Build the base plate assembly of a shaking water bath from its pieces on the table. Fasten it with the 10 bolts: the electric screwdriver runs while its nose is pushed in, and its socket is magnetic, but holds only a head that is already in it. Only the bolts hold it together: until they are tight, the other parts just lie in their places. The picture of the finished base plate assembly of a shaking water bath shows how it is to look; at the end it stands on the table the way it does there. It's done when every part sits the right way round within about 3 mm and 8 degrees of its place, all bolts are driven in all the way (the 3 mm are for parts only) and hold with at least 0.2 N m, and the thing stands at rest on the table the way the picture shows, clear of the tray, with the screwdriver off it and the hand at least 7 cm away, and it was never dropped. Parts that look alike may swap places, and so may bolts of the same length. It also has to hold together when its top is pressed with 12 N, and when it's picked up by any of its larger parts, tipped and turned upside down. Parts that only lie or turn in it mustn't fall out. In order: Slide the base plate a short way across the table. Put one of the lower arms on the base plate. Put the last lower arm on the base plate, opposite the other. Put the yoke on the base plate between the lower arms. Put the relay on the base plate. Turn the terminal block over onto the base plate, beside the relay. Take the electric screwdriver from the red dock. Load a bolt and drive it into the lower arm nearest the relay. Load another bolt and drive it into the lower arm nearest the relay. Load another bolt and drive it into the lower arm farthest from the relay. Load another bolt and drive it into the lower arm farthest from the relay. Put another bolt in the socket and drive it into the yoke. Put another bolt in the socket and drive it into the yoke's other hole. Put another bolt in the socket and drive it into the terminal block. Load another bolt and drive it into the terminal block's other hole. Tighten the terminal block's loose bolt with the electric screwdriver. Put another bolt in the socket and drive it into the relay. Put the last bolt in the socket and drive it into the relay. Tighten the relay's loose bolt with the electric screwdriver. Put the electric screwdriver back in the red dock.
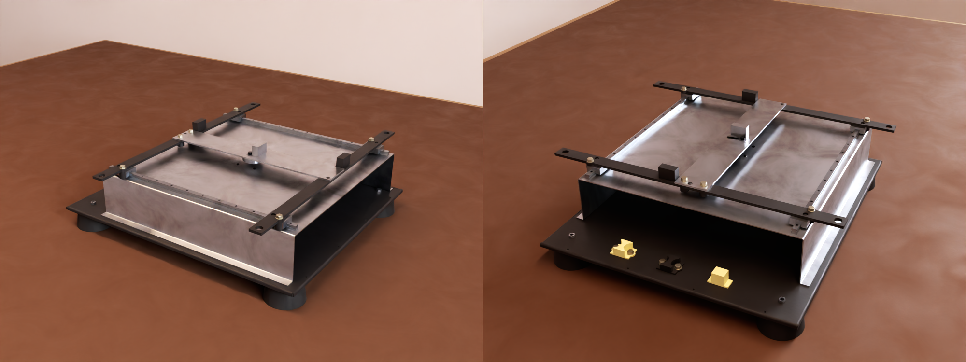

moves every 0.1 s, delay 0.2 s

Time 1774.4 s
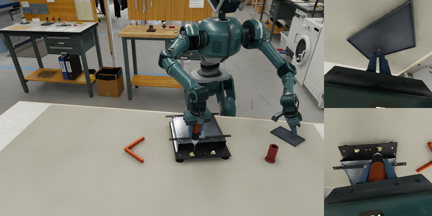C532 R536671460498600506403499476034e506604524 L677703498529596495514501599010e685643571

L499499500503500519500
L499499500501500512500
L499500500500500506500
hold
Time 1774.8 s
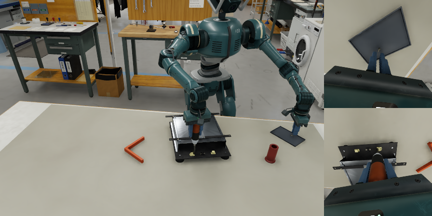C532 R536671460498600506403499476034e506604524 L676702498501600499514501599010e687642572

L500500500
hold
hold
hold
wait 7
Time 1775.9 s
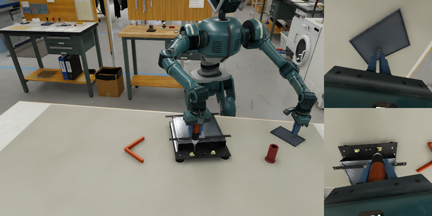C532 R536671460498600506403499476034e506604524 L676702498499600499514501599010e687642572

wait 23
R501498500 L500502500
R501496500 L499504501
R501492500 L499507501500499500500
R501486500 L499507502
R502478500 L500507501
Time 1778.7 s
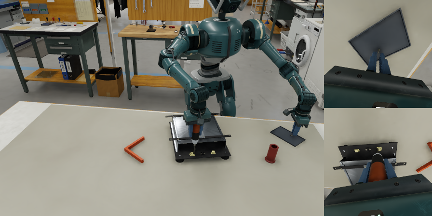C532 R536670459497600506403499476034e506603524 L676704498499600499514501599010e687643572

R504472500 L500506501
R509464502 L500505500
R515460505 L500503500
R524460509
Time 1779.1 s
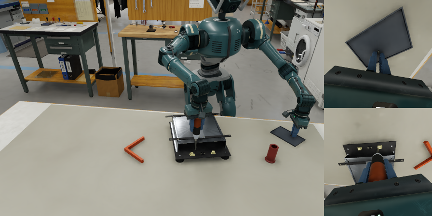C532 R538660460498600506403499476034e505598524 L676706498499600499513501599010e686644573

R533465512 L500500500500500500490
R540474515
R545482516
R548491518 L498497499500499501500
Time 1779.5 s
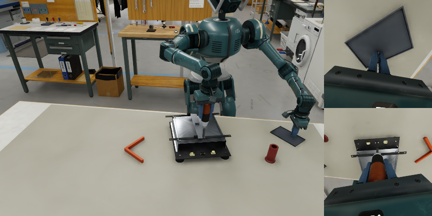C532 R550646464498600505403499476034e508592523 L676706498499600499513501599002e686644572

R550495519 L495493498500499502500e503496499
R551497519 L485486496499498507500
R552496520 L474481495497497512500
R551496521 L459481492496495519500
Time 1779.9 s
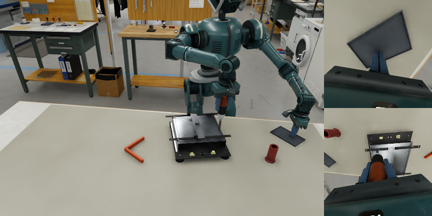C532 R571643472497600506403499476034e517591521 L673704497495600498512502599002e687643572

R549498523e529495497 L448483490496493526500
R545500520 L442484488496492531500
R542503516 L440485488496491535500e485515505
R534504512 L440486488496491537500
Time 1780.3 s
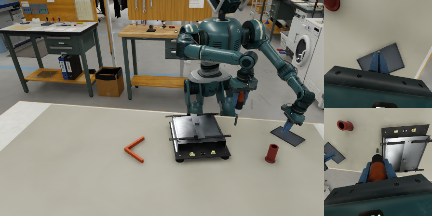C532 R591643480497600506403499476034e529589519 L654696493462592491500510600002e683647572

R525507510 L441487488497492538500
R514507506 L441487488498493537500
R507505503 L441484487499494536500
R502502500 L446484488499495531500
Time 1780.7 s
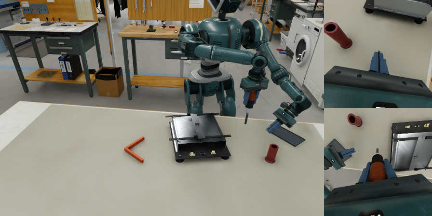C532 R602645484497600506403499476034e538590519 L629690488422560481483509598002e673654573

L452485490500496526500
L460488492500498519500
L468491493500499513500
L479493495500499507500
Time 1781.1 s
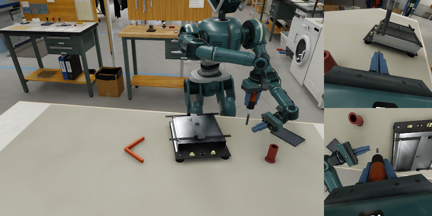C532 R603646484498600506403499476034e538591519 L609684484406526477476501597002e660656570

L488496498
L495498500
hold
L500500500
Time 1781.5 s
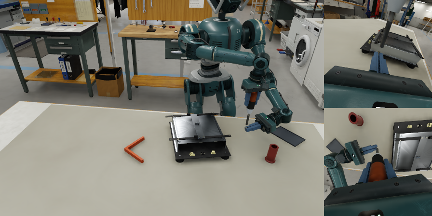C532 R603646484498600506403499476034e538591519 L602682483405520476475499597002e656656569

hold
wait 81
L500499500499500501500
L500497501499500502500
L500494501499500503500
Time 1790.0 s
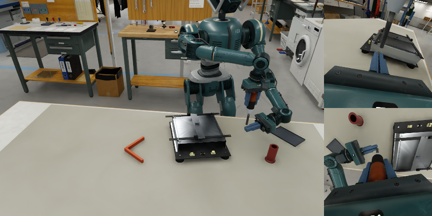C532 R603646484498600506403499476034e538591519 L602682483405520476475499597002e656656569

L501492501499500503500
L501492500499500503500
L500494499
L500496499
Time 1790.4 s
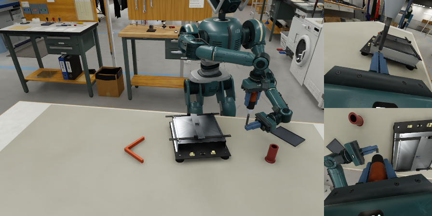C532 R603646484498600506403499476034e538591519 L603679483404516476475500597002e656657570

L501497500
L501497502
L499497502
hold
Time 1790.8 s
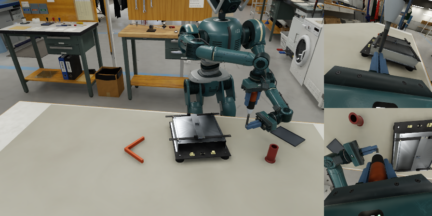C532 R603646484498600506403499476034e538591519 L603678483404516476475499597002e656657570

L499497500
L499497499
L500496499
R500501501500505500500
R502502501500520500500
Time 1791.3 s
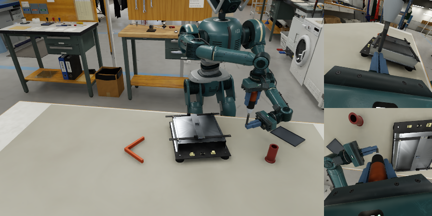C532 R603646484497600506403499476034e538590519 L602678483404516476475499597002e656657570

R502502500501533500500 L500497500499500502500
R502502500501538499500
R502502500500539500500 L499498500499500503500
R501502500500539500500 L498498500
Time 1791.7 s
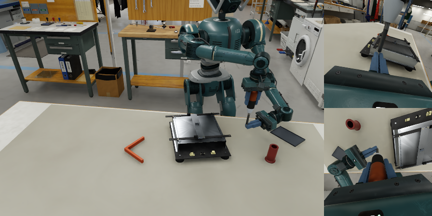C532 R604645484499600506400499508034e538590519 L603678483404515476475500597001e656657570

R501502500500539500500 L499498500500500503500
R501502500500539499500 L499498500500500503500
R501502500500526500500 L499498500499500503500
R500502501501497500500
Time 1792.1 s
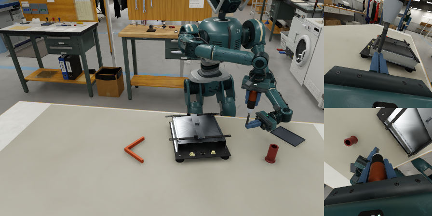C532 R604646484502600505415499553034e537589519 L602677483404513476475499597001e655657570

R500502501501472500500
R499502502500460499500
R498502502500457499500
R498502501501456499500
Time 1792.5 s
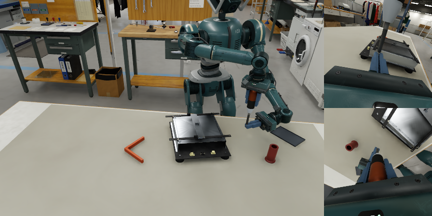C532 R604645484501600506413498550034e537590519 L602677483404511475475499597002e655657570

R499503501501456500500
R499502501500456500500
R500502501500465499500
R500501500501487499500
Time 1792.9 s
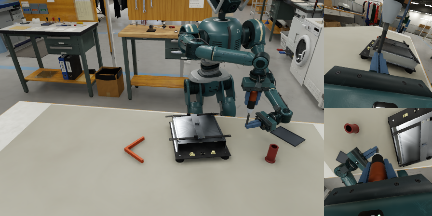C532 R603646484498600506400498491034e538591519 L602677483404511475475499597001e655657570

R501501500501504500500
R501501501500507500500
hold
hold
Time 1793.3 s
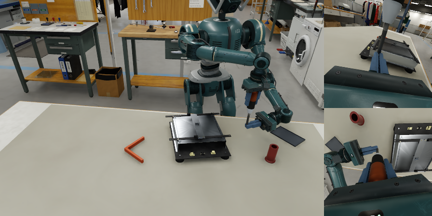C532 R603646484497600506403498475034e539591519 L602677483404511475475499597002e655657570

hold
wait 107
L500499500
L500500500500500500515
L499501500500500500508
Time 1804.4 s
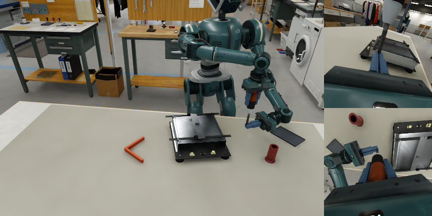C532 R603646484497600505403498476034e539591519 L602677483404511475475499597002e655657570

R500501500
hold
R500500500500500499500
R500499500 L501500501
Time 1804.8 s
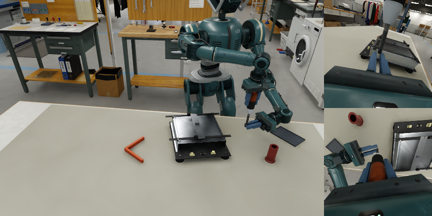C532 R603646484497600506403498476034e539591519 L602678483404511475475500597009e655657570

R501497500 L503501502
R498494499 L509502503
R494491498 L516503505499500498500
R485491495 L524500510498501493500
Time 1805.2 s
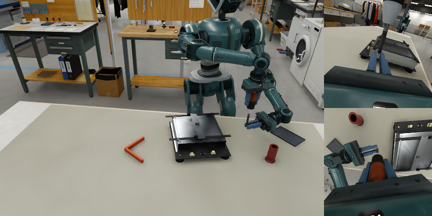C532 R603646484498600506403499476034e538591519 L603678484404511476475500597010e655657570

R475492491 L531497516496502488500
R462495487 L537494521493503482500e536507522
R452499485 L538493524491504477500
R445502483 L539491525490506474500
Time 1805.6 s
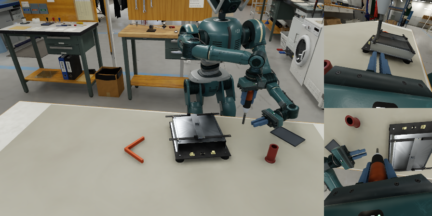C532 R593643481498600506403499476034e531590519 L616677489406525476478509597010e666660577

R443503480 L538490525491508472500
R445504478 L538491525491510471500
R448505478 L537492524492512472500
R449505479 L536492523493513472500
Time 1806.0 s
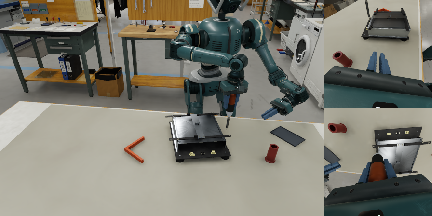C532 R570645473498600506403499476034e516592521 L632673500420556480496528596010e682657584

R447505480e479501507 L536491521494514472500
R446509481 L536490521495515472500
R447514482 L538488522497516473500
R454523485 L539487524499517473500e523472502
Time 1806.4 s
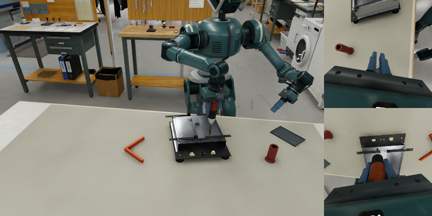C532 R548648465498600506403499476034e507593524 L647670509445582486527533591010e693649585

R466531490 L539486526500517474500e526467504
R478533494 L539486526501517476500e528462506
R488529497 L538486525502515478500e527461507
R495520498 L533486522503513482500e522464508
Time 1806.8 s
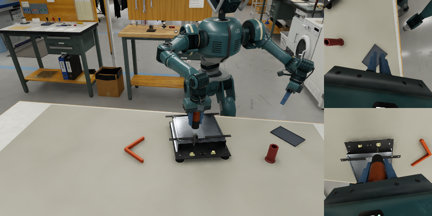C532 R533660460498600506403499476034e503598525 L663664519477597494558518580010e704636586

R499513500 L528487519503510487500e517471509
R500505500 L521490513502506492500e512479508
L514495509501503495500
R500499500 L506498505e505492503
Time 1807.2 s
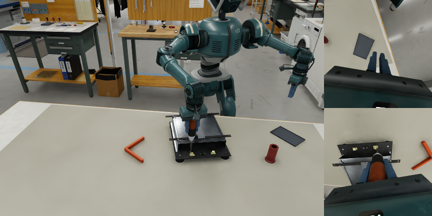C532 R532666460498600506403499476034e503601525 L675659527497600499571503571010e712624590

L502499502
L501499500500500500500
hold
hold
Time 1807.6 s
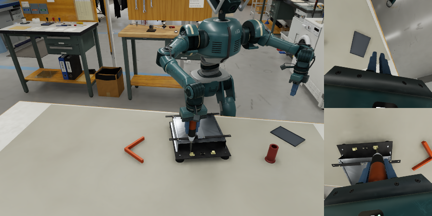C532 R532666460498600506403499476034e503602525 L677658528499600500572501570010e713622591

hold
hold
hold
hold
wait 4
